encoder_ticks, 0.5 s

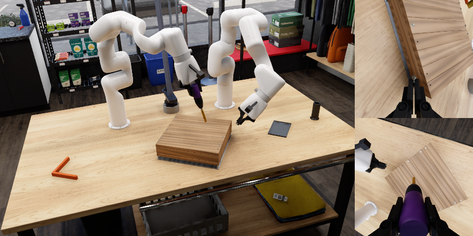R joints 21 -1 15 104 11 62 12, 473 12 341, 11 29 -95, 35 -91 -23, 36. L joints -27 7 20 133 45 61 -82, 463 249 123, -8 -66 -75, -69 -50 52, 2. Camera 1753 -376 946, -85 20 -49, 26 96 -6
2284,2039,2220,3234,2173,2756,2190,36,1742,2127,2271,3562,2555,2744,1111,2

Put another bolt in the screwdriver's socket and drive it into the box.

2284,2038,2220,3233,2174,2757,2190,0,1769,2157,2330,3543,2689,2748,766,0
